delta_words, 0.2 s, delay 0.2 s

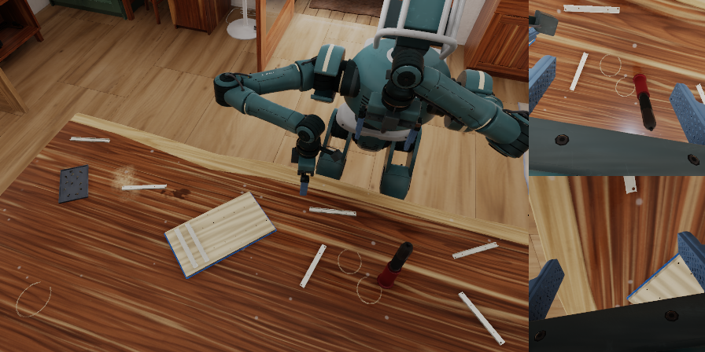R 118 931 707, 0 100 -1, -12 -1 -99, 110. L 289 690 640, 0 100 0, 95 0 -31, 110. Base. Camera 1072, -1 80 61, 100 1 0

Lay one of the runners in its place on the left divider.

R away 1 tipaway 0 L away 1 tipaway 0 B532520500
